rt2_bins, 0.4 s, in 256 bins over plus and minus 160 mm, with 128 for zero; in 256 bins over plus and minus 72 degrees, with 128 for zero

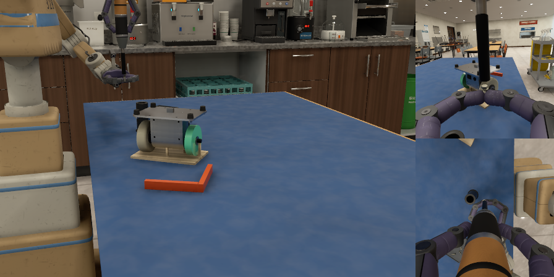R 302 -53 1089, 0 0 -100, -99 12 0, 30, tips 0 -24 146, 0 23 147. L 304 -59 929, 17 -98 0, -98 -17 0, 0, tips 0 7 129, 0 -7 130. Base. Camera 158 -1474 1139, 27 92 -27, 96 -28 0

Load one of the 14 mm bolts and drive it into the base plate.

0 128 128 125 128 128 128 224 128 128 128 128 128 128 128 128 129 128 128 128 255 128 128 128 128 128 128 128 128 128
